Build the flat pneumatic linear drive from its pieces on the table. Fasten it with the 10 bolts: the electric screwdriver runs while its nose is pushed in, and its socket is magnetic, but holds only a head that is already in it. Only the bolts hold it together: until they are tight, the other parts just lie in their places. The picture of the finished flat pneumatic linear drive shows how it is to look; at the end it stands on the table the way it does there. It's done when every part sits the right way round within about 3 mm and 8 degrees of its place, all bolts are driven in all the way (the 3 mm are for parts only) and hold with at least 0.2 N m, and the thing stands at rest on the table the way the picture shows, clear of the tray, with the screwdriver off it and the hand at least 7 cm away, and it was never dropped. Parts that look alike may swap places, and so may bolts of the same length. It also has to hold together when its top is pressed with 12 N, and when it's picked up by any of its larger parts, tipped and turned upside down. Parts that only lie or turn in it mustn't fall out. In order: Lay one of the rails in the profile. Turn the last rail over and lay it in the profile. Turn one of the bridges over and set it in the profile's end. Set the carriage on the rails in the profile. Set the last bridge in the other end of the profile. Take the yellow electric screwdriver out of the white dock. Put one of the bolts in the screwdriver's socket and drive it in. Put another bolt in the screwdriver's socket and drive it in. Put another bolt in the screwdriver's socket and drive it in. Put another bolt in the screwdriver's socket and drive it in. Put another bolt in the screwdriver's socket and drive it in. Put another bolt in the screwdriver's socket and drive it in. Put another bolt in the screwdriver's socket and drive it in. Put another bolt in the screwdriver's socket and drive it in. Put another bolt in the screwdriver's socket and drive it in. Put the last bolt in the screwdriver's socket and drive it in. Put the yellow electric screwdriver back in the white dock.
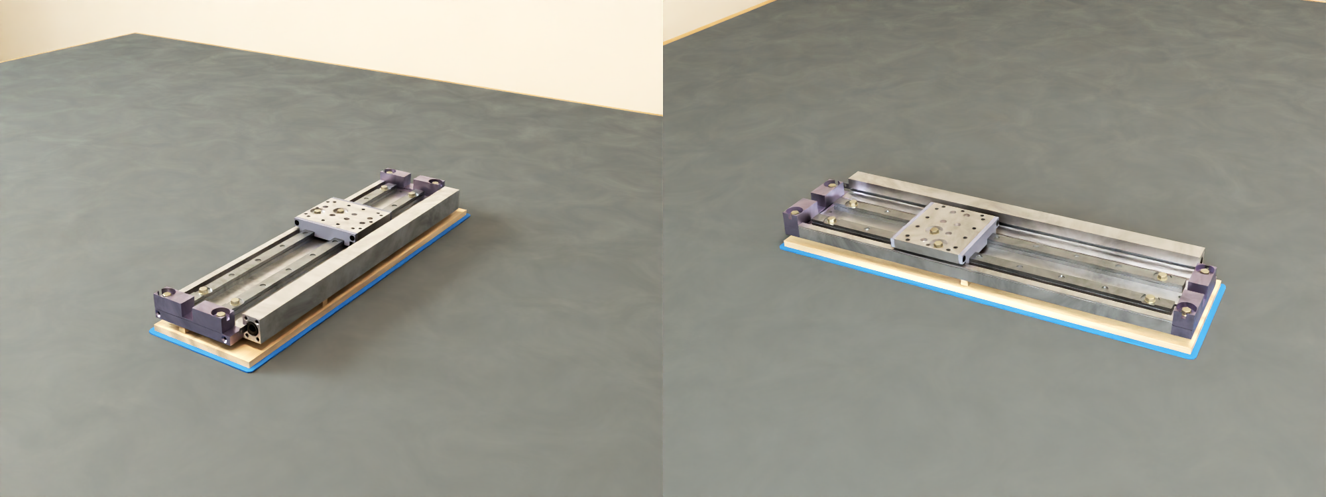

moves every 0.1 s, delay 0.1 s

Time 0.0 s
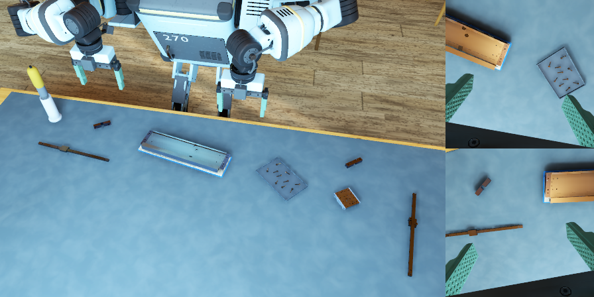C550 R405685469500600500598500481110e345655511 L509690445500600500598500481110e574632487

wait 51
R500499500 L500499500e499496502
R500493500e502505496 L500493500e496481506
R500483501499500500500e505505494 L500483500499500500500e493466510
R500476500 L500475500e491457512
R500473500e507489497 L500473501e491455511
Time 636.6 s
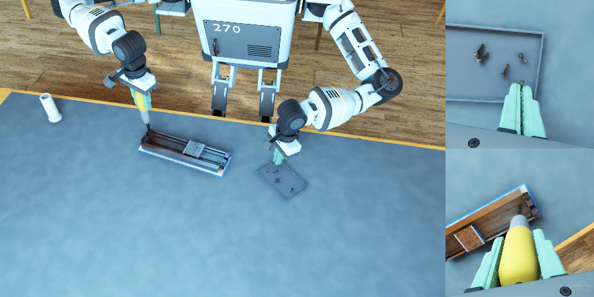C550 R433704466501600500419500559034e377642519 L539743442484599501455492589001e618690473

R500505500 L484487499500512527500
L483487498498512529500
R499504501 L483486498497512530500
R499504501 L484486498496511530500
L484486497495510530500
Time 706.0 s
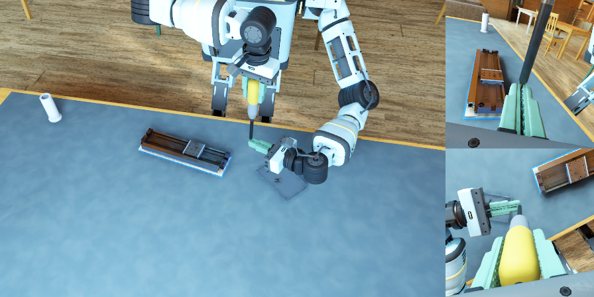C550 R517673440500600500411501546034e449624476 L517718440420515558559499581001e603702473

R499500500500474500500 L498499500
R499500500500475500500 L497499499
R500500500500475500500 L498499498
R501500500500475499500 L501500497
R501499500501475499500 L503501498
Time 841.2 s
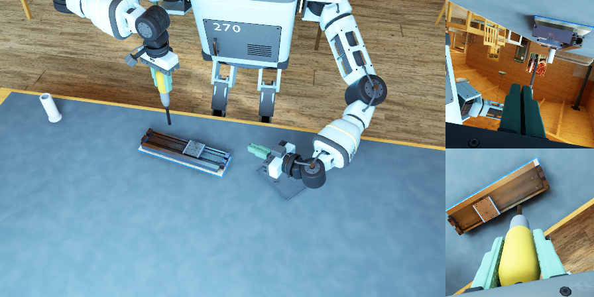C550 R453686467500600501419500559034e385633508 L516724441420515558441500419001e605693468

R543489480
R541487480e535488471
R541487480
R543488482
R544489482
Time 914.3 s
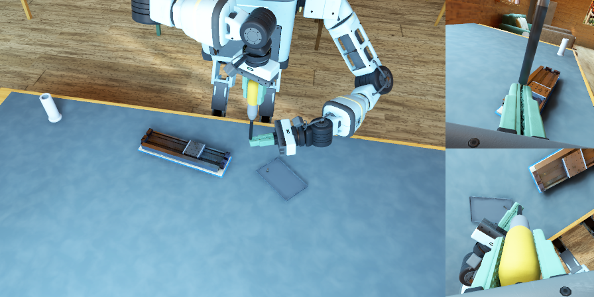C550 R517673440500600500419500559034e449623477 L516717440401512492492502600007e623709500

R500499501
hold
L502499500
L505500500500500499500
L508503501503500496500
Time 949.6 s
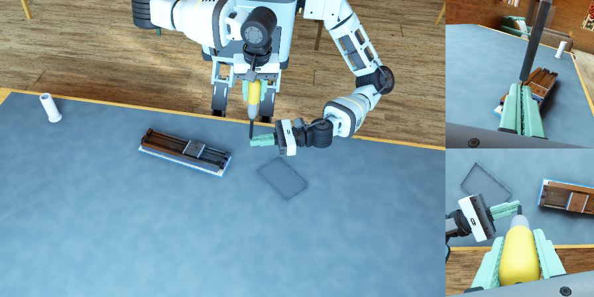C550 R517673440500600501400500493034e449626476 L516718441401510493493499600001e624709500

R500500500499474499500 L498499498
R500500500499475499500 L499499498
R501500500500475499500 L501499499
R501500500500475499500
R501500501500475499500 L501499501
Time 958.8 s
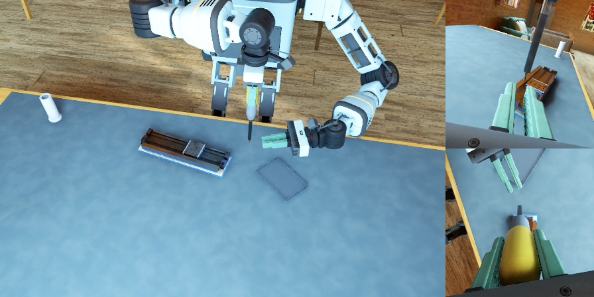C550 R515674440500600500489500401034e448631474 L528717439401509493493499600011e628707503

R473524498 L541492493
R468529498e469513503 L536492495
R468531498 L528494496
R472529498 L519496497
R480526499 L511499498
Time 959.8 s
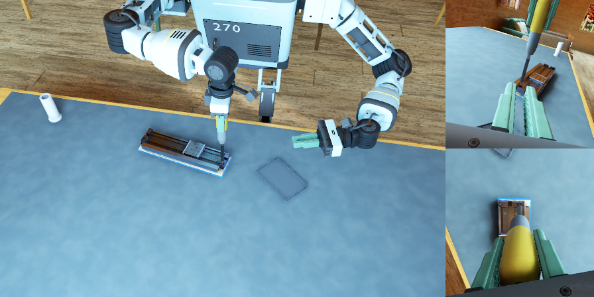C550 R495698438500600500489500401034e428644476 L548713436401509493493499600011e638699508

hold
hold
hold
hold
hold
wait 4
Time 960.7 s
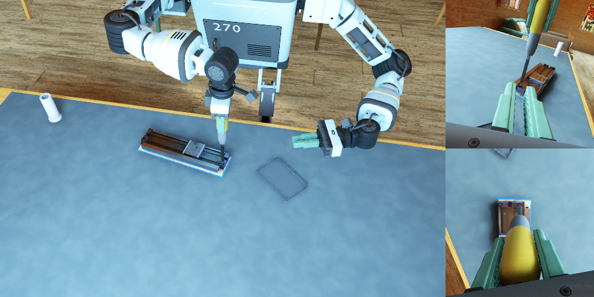C550 R495699438500600500489500401034e428644476 L548713436401509493493499600011e638699508

hold
hold
hold
hold
hold
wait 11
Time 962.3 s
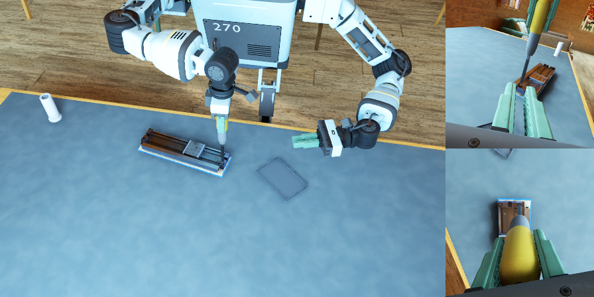C550 R495699438500600500489500401034e428644476 L548713436401509493493499600011e638699508

hold
R500500500
R499502500
R499503500
R500503500
R500502500
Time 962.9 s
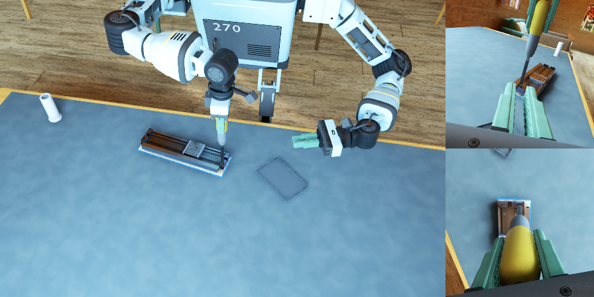C550 R495700438500600500489500401034e428644476 L548713436401509493493499600011e638699508

R500500499
R500499499
R501499500
R502500501
R501500502
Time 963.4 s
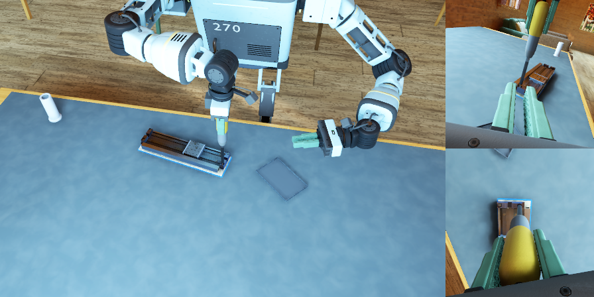C550 R495700438499600500489500401034e428645476 L548713436401509493493499600011e638699508

R500499502
R498499501
hold
R499499500
R499499499
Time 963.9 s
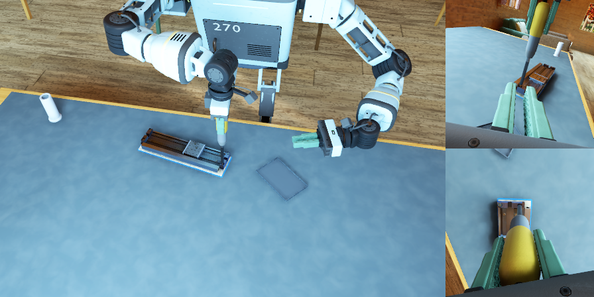C550 R495701439500600500489500401034e427645476 L548713436401509493493499600011e638699508

R500499498
R501499498
R502499500
R502499501
hold
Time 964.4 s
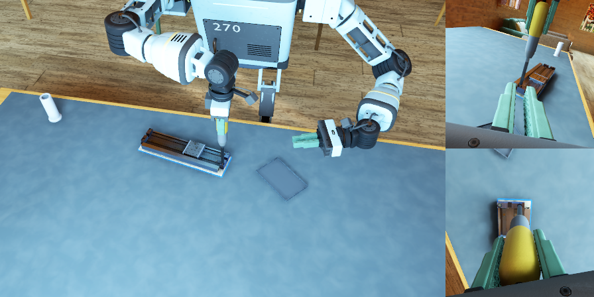C550 R495701438499600500489500401034e428645476 L548713436401509493493499600011e638699508

R500500500
hold
R500500500500500499500
hold
hold
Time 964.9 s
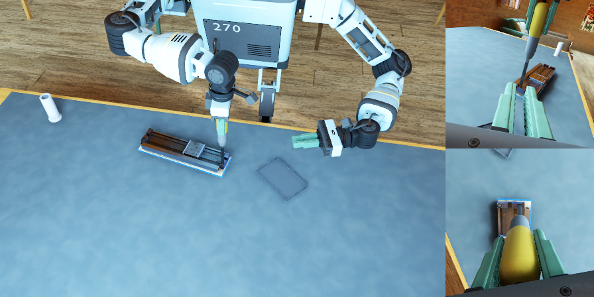C550 R495701438500600500489500401034e428645476 L548713436401509493493499600011e638699508

hold
hold
hold
hold
hold
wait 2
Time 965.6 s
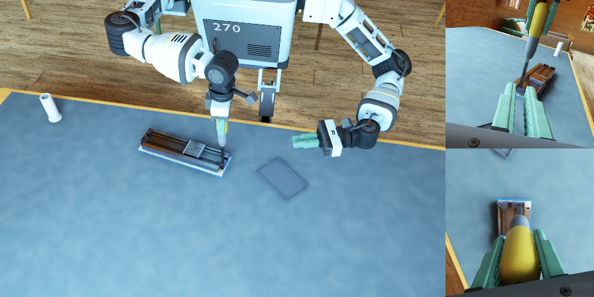C550 R495701438500600500489500401034e428645476 L548713436401509493493499600011e638699508

hold
hold
hold
hold
hold
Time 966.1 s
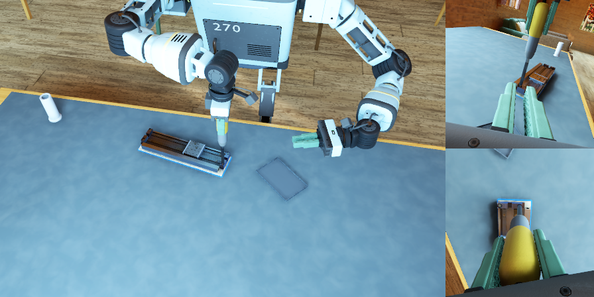C550 R495701438500600500489500401034e428645476 L548713436401509493493499600011e638699508

hold
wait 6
R500500501
R500502501
R500504500
R501505500
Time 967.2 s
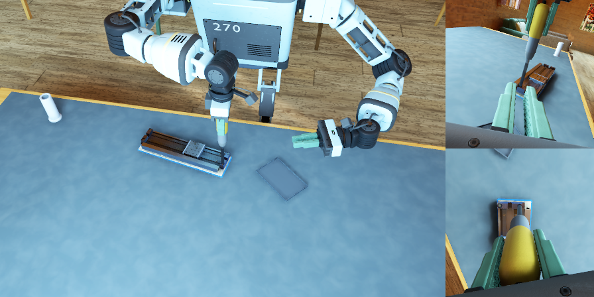C550 R495702439500600500489500401034e428645476 L548713436401509493493499600011e638699508

R500505500
R500506500
L500500499
R500504500
R500504500
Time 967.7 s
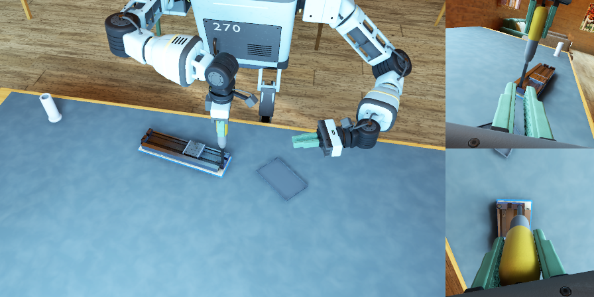C550 R495703438499600500489500401034e428646476 L548713436401509493493499600011e638699508

hold
hold
hold
hold
hold
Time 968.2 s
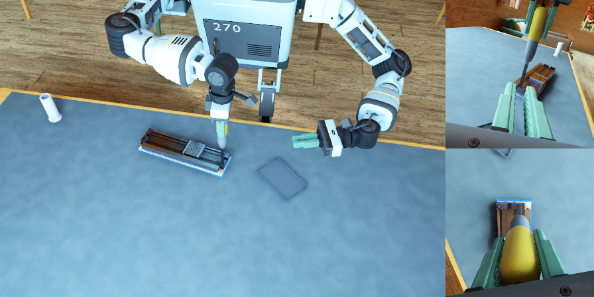C550 R495703438500600500489500401034e428646476 L548713436401509493493499600011e638699508

hold
hold
R500504500
hold
R501504500
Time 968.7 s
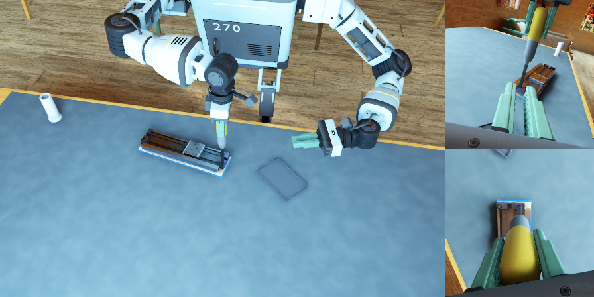C550 R495703438500600500489500401034e428646476 L548713436401509493493499600011e638699508

hold
hold
hold
R501504500
hold
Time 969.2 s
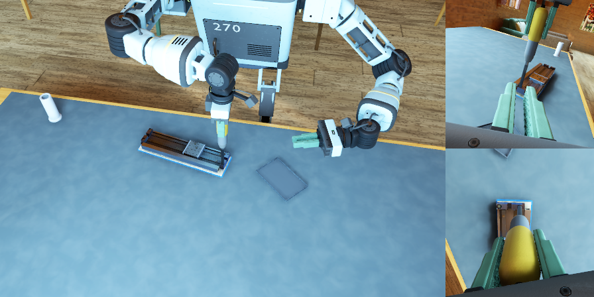C550 R495703438499600500489500401034e428646476 L548713436401509493493499600011e638699508

hold
hold
R501504500
hold
hold
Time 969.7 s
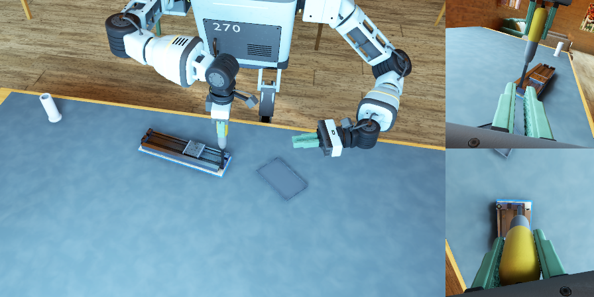C550 R495704438499600500489500401034e428647476 L548713436401509493493499600011e638699508

hold
R500503500
hold
R500504500
R500505500
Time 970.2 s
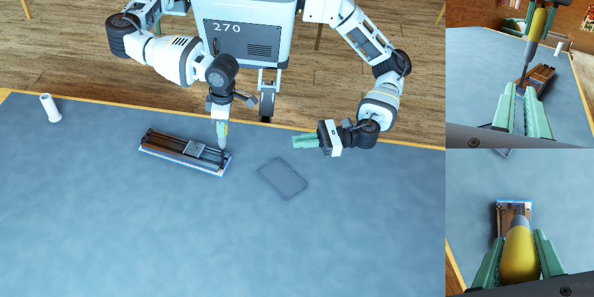C550 R495704438499600500489500401034e428647476 L548713436401509493493499600011e638699508

hold
hold
R500504500
R500505500
hold
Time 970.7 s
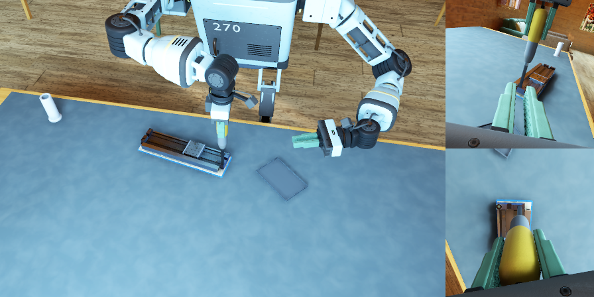C550 R495704438500600500489500401034e428647476 L548713436401509493493499600011e638699508

hold
hold
hold
hold
R499504500
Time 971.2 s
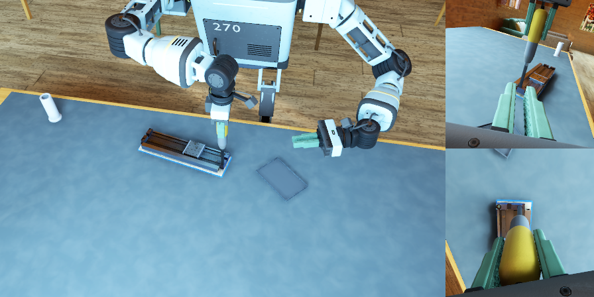C550 R495704438500600500489500401034e428647476 L548713436401509493493499600011e638699508

hold
hold
hold
R500504500
hold
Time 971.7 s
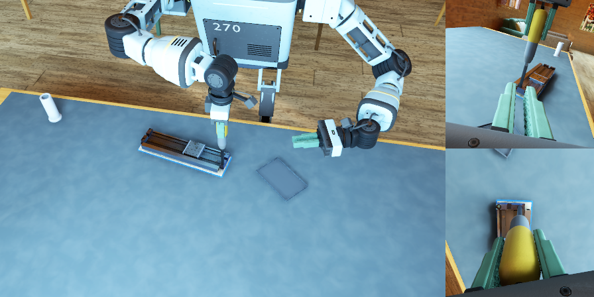C550 R495704438500600500490500401034e428647476 L548713436401509493493499600011e638699508

hold
hold
hold
hold
hold
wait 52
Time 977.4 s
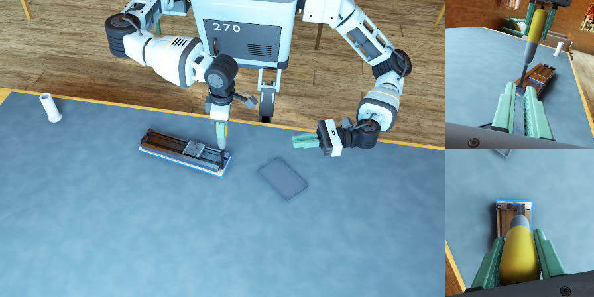C550 R495704438500600500489500401034e428647476 L548713436401509493493499600011e638699508

hold
hold
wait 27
R500503500
R500499501
R500494501
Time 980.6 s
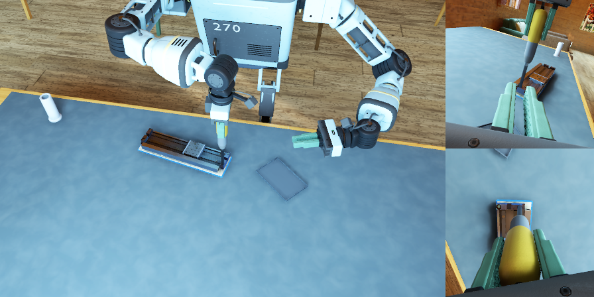C550 R495704438500600500489500401034e428647476 L548713436401509493493499600011e638699508

R499487501
R498478501
R494474502
R487476504
R478480507
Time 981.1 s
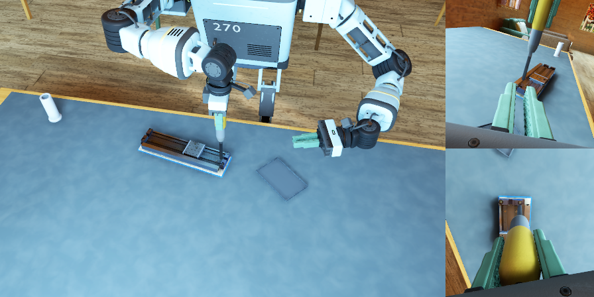C550 R492694439500600500489500401034e425642477 L548713436401509493493499600011e638699508

R469486512
R460491516
R454494519e458495523
R453496521
R452496522
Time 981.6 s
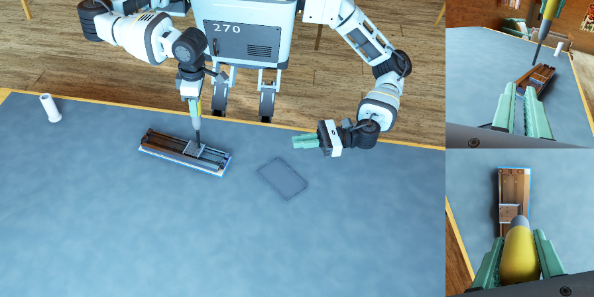C550 R471690448500600500489500401034e404640487 L548713436401509493493499600011e638700508

R451493520
R450494519
R450494520e466500538
R450495520
R450495520
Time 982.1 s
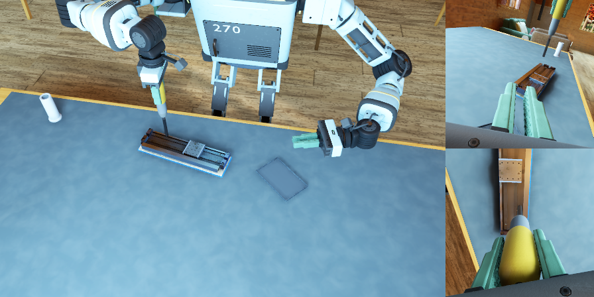C550 R444686458500600500489500401034e384640507 L548712436401509493493499600011e638699508

R450496520
R450495520e478501543
R449495521 Le500497499
R449495521
R449494521
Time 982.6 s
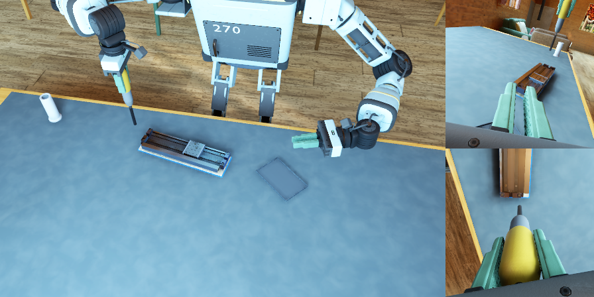C550 R419684467500600500489500401034e374642526 L548712436401509493493499600011e638700508

R449498521
R449493519
R451493518
R452494518
R454495520
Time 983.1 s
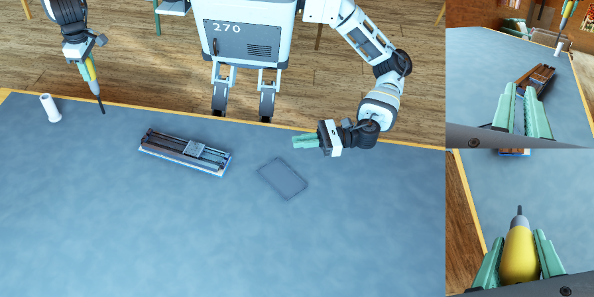C550 R391682477501600500489500401034e368645547 L548713436401509493493499600011e638699508

R454495521
R452495522
R452495522
R452494522
R451494522
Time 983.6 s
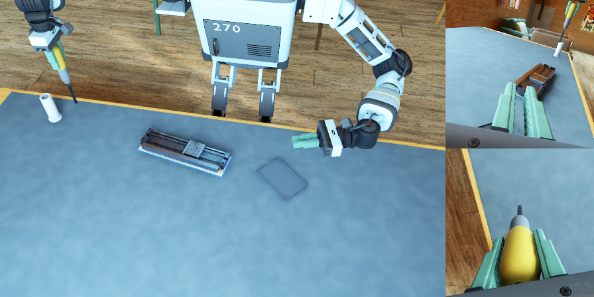C550 R365680488501600500489500401034e368647561 L548713436401509493493499600011e638699508

R451495520
R454498518
R460501515
R469502511
R479501507
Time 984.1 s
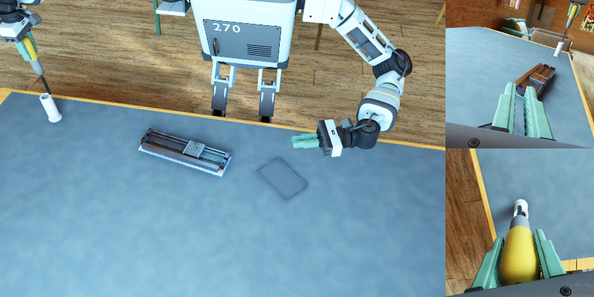C550 R341679498501600500489500401034e369647566 L548713436401509493493499600011e638699508

R488500504
hold
hold
hold
hold
